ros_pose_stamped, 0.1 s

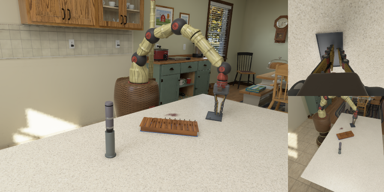R 702 121 37, 0 0 -100, 91 41 0, 13. Base. Camera 1307 -1064 474, -72 64 -27, 66 75 2
pose: {position: {x: 0.7020, y: 0.1205, z: 0.0366}, orientation: {x: 0.545, y: 0.839, z: -0.003, w: 0.000}}
gripper: {position: 0.0134}
base: {forward: 0.0000, left: 0.0000, turn_left: 0.000}

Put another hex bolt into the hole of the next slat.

pose: {position: {x: 0.7006, y: 0.1217, z: 0.0367}, orientation: {x: 0.431, y: 0.903, z: 0.000, w: 0.003}}
